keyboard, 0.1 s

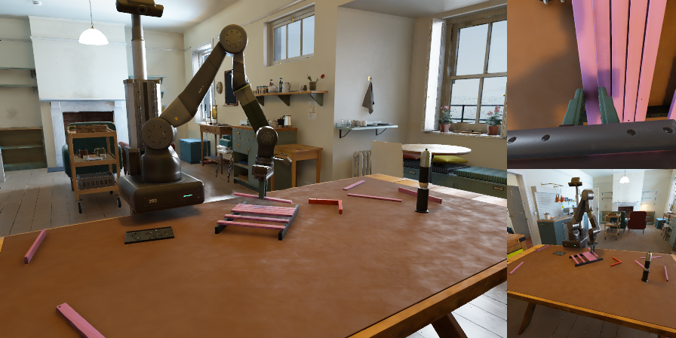R 30 346 1286, -8 100 3, -29 0 -96, 19. Base. Camera 415, 0 19 98, 100 1 0

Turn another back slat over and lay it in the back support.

> d5 f5 s1 l1 x18
